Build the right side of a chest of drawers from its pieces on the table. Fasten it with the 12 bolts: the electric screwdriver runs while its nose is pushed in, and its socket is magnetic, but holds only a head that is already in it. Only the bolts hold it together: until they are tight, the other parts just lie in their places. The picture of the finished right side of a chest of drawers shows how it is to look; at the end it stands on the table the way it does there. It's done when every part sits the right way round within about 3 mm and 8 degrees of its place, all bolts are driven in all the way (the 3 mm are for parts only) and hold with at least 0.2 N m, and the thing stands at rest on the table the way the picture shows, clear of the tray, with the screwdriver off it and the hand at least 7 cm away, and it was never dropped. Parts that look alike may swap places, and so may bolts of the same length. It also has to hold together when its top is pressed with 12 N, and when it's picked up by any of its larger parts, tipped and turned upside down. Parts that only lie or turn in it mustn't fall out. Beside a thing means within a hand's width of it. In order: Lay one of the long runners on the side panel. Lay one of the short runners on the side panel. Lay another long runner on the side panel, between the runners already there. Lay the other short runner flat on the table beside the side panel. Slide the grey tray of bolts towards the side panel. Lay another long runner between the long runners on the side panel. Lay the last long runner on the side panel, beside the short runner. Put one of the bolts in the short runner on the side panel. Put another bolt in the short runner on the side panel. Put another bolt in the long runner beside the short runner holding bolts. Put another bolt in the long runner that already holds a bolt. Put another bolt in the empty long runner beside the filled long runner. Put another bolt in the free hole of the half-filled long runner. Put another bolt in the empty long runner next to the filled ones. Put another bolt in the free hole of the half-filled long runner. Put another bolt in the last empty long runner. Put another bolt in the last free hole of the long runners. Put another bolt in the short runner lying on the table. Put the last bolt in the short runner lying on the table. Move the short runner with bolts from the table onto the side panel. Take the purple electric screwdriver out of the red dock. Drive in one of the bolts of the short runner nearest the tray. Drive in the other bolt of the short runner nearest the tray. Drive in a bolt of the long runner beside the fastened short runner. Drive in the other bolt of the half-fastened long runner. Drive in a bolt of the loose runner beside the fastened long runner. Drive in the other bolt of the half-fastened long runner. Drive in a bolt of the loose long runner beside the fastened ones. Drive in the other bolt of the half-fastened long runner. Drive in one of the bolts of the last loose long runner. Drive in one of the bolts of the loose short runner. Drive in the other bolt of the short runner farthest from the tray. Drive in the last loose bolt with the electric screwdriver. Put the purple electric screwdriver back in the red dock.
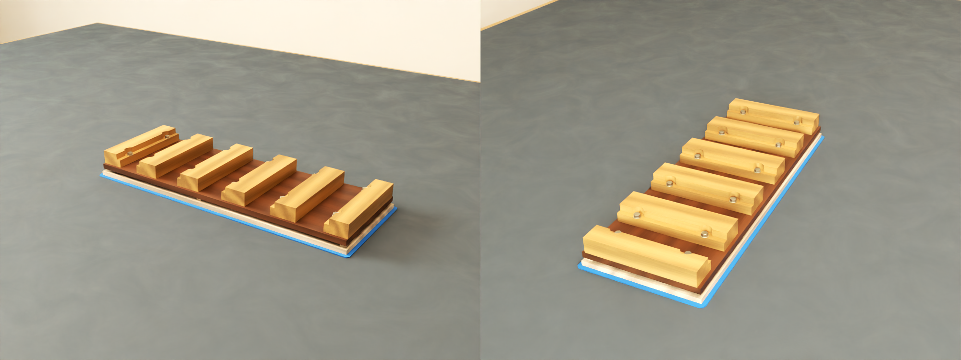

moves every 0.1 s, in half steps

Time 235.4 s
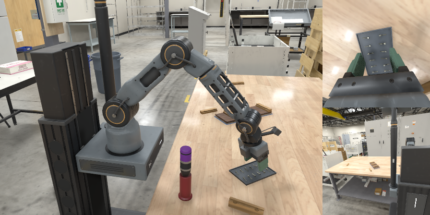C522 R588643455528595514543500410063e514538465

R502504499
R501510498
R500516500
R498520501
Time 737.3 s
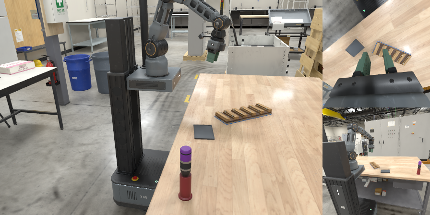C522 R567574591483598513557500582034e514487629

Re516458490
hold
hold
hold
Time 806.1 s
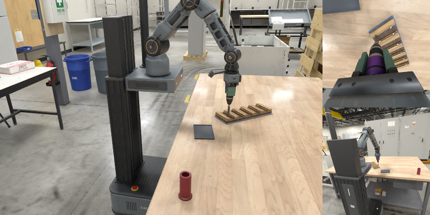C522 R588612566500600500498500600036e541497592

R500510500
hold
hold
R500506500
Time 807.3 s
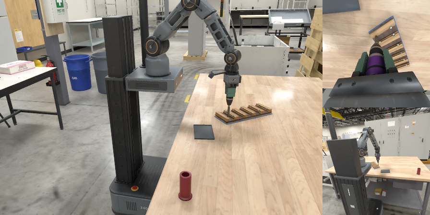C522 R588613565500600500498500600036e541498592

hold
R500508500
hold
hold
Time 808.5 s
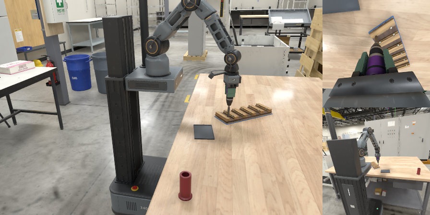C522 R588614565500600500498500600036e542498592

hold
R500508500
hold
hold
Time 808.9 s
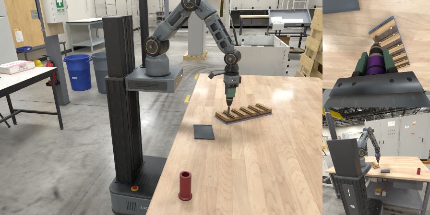C522 R588614565500600500498500600036e542498592

hold
R500508500
hold
hold
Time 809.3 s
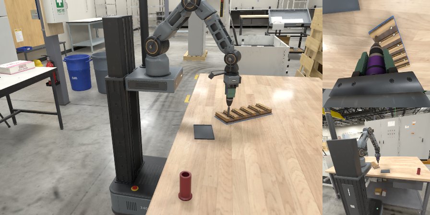C522 R588614565500600500498500600036e542499592

hold
R500508500
hold
hold
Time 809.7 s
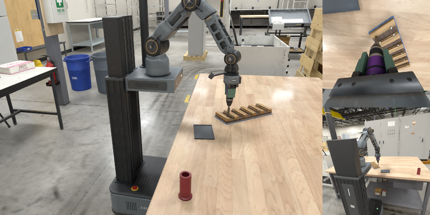C522 R588615565500600500498500600036e542499592

hold
hold
R500508500
hold
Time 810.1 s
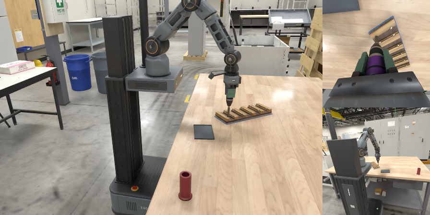C522 R588615565500600500498500600036e542499592

hold
hold
R500508500
hold
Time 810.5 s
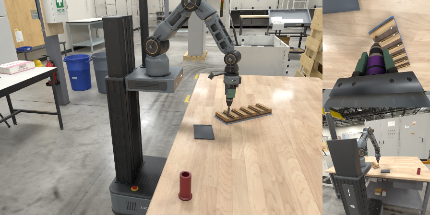C522 R588615565500600500498500600036e542499592

hold
hold
R500508500
hold
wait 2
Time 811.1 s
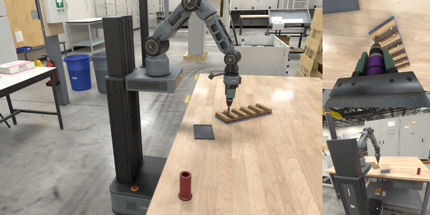C522 R588615566500600500498500600036e542499592

hold
hold
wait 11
R500494500
R498472501
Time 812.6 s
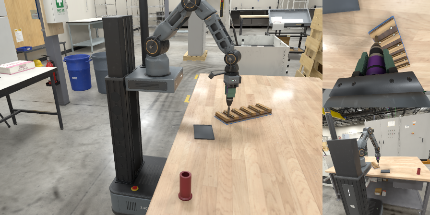C522 R588614565500600500498500600036e542498592

R498462501
R499466502
R499482504
R498494508
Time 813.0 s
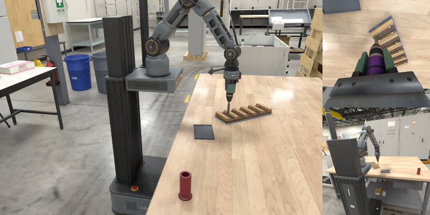C522 R588609566501600500498500600036e539495594

R490496520
R484498533
R479500542
R478500544
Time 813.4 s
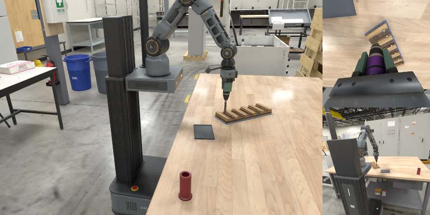C522 R585609573501600500498500600036e537493597

R480500538
R485500527
R491500514
hold
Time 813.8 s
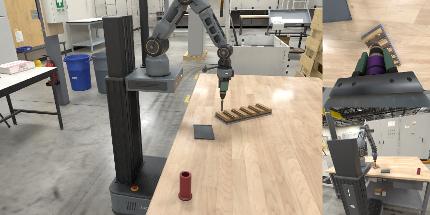C522 R582609578501600500498500600036e536491599

hold
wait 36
R501500504
R500502506
R501504511
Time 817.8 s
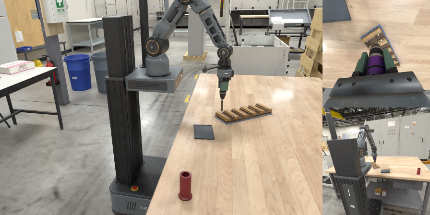C522 R582610579501600500498500600036e536491600

R500506513
R500508513
R500508508
R499506504
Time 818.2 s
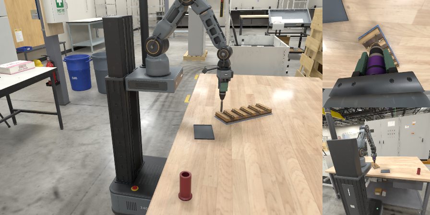C522 R582611581501600500498500600036e537492600

R498504501
R498502499
R500502500
hold
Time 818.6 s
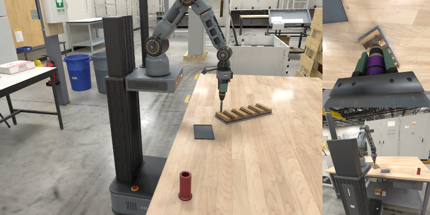C522 R582612581501600500498500600036e538492600

R500498500
R500498500502500501500
hold
hold
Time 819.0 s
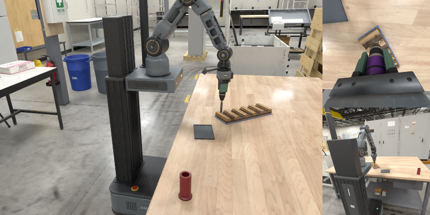C522 R582612581500600501498499600036e538492600

hold
hold
hold
hold
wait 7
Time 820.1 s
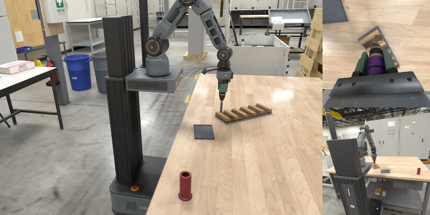C522 R582612581500600501498500600036e538492600

hold
R499502502
R499506502
R499510502
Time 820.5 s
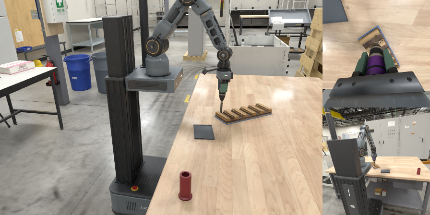C522 R582613581500600500498500600036e538493600

hold
hold
hold
hold
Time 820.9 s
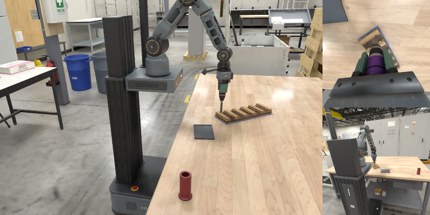C522 R582613581500600500498500600036e538493600

R499506502
R500508500
hold
hold
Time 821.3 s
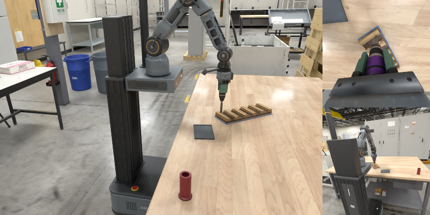C522 R582613581500600500498500600036e539493599

R499506502
hold
hold
R499508502
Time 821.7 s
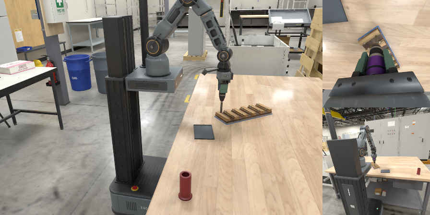C522 R582613581500600500498500600036e539493599

hold
hold
hold
hold
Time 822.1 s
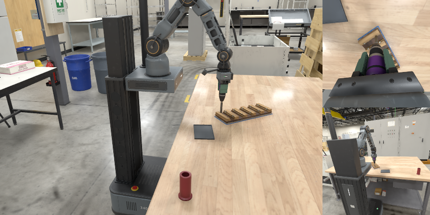C522 R582614581500600500498500600036e539493599

hold
R499508502
hold
hold
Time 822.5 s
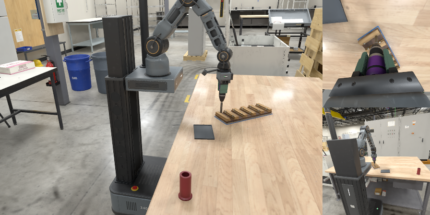C522 R582614581500600500498500600036e539493599

hold
hold
R499508502
hold
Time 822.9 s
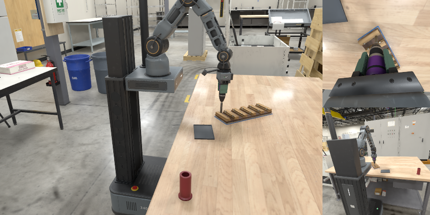C522 R582614581500600500498500600036e539493599

hold
hold
hold
R499508502
